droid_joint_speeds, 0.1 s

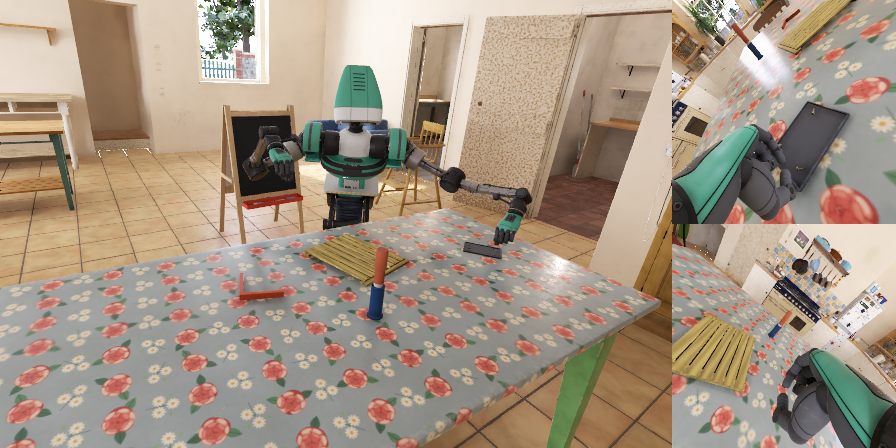R joints 53 54 -11 113 75 -79 -1, 552 -241 1009, 21 15 -97, 79 55 25, 1, tips 18 35 106, 18 59 108, 6 44 74, -10 40 66, -21 39 59. L joints 49 58 6 42 75 -91 -82, 485 625 791, 1 0 -100, -75 66 0, 2, tips 18 -34 106, 18 -59 108, 7 -43 74, -10 -40 66, -21 -39 60. Torso joints 169. Base. Camera 1931 0 1424, -92 -3 -38, -6 100 6

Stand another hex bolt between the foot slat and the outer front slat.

[0.00, 0.00, 0.00, 0.00, 0.00, 0.00, 0.00, 0.98, 0.000, 0.000, 0.000, 0.000, 0.000, 0.000, 0.000, 0.000, 0.000, 0.000, 0.000, 0.000, 0.000, 0.000, 0.000, -0.60, -0.02, 0.31, 0.42, 0.14, 0.17, 0.24, 0.98, 0.000, 0.000, 0.000, 0.000, 0.000, 0.000, 0.000, 0.000, 0.000, 0.000, 0.000, 0.000, 0.000, 0.000, 0.000, 0.000, 0.000, 0.000, 0.00]
